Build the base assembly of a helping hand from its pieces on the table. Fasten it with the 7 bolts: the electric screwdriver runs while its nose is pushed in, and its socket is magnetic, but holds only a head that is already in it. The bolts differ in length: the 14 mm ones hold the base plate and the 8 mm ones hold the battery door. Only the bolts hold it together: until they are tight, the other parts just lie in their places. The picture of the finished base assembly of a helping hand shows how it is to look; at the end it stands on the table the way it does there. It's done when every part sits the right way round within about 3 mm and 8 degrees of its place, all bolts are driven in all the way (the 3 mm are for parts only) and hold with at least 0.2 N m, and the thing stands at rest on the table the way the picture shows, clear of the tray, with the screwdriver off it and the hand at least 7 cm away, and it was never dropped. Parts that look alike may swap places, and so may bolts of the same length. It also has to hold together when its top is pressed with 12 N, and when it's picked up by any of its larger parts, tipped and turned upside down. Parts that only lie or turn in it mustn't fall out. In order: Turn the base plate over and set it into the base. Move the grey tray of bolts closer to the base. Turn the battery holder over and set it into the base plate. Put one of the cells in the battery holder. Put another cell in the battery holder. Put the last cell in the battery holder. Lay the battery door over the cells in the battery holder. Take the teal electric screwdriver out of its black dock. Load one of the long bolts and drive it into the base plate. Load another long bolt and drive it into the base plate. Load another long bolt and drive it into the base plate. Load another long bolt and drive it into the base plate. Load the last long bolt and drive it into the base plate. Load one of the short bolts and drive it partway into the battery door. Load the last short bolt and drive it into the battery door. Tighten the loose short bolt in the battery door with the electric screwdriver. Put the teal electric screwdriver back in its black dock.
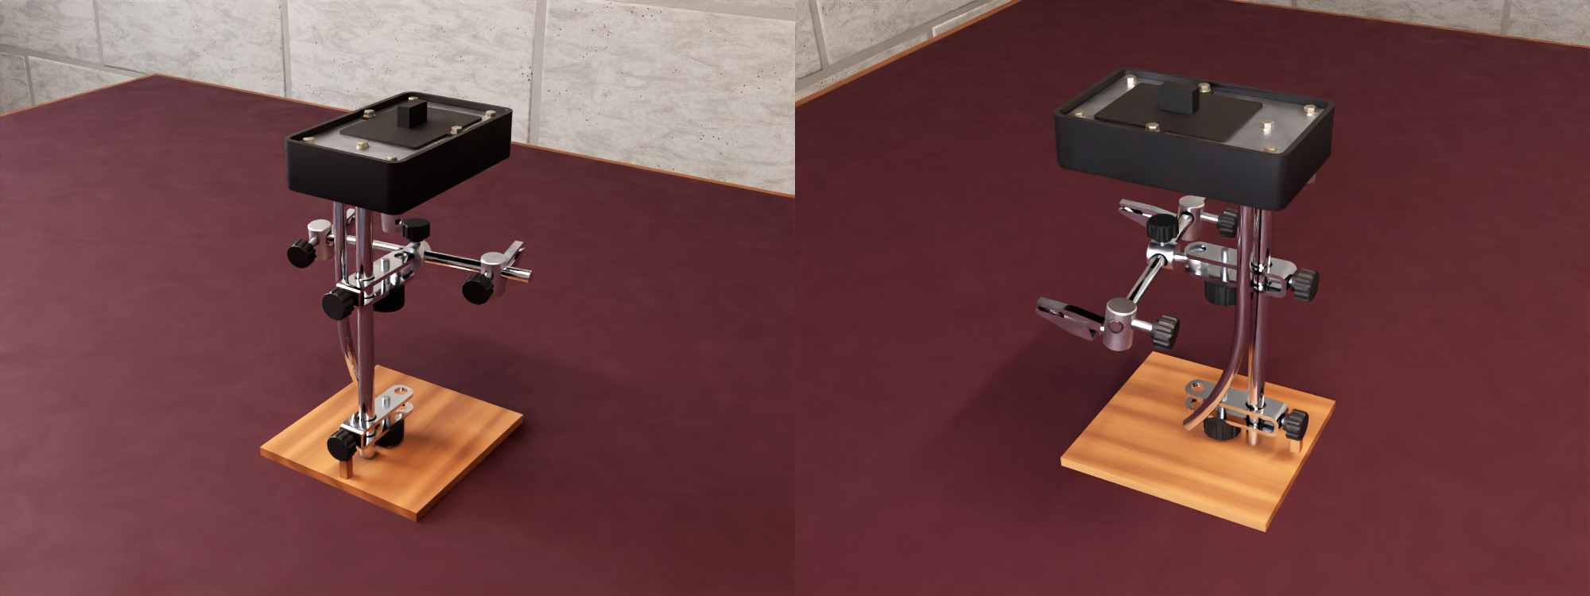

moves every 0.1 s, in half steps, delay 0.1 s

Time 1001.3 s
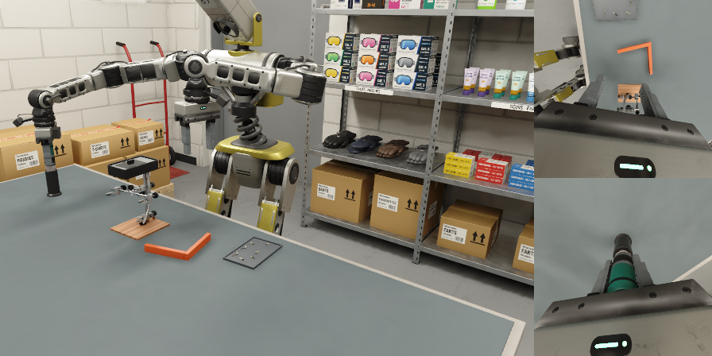C519 R317619622500600500473500596034e357551681 L457581538500600500428500430062e527539547

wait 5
R499496501
R499490501
R499480501
R500468500500500500500
R501450499
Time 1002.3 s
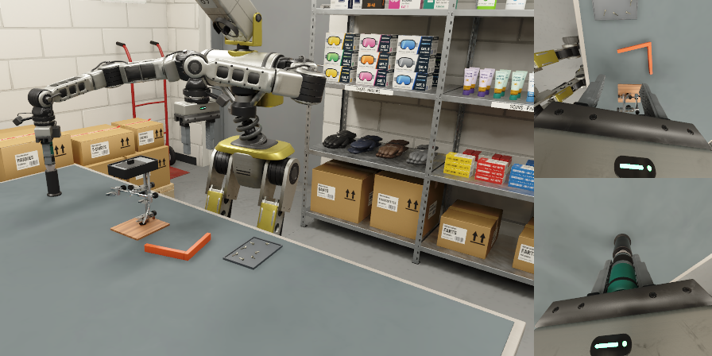C519 R316617622499600500473499596034e357550681 L457581538500600500428500430062e527539547

R501436499
R501428499
R501426499
R501426499
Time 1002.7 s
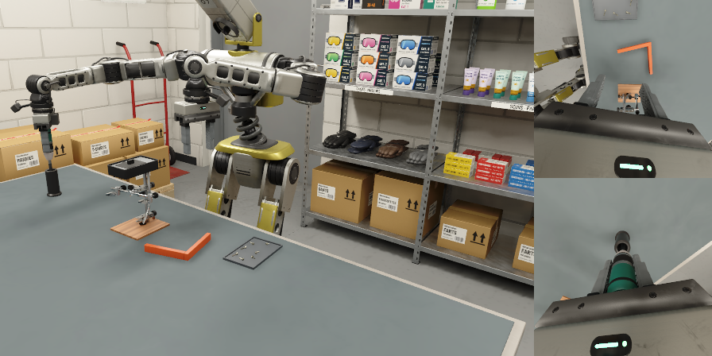C519 R317605622499600500473500596034e356547683 L457581538500600500428500430062e527539547

R500430500
R500446500
R500464500
R501482499
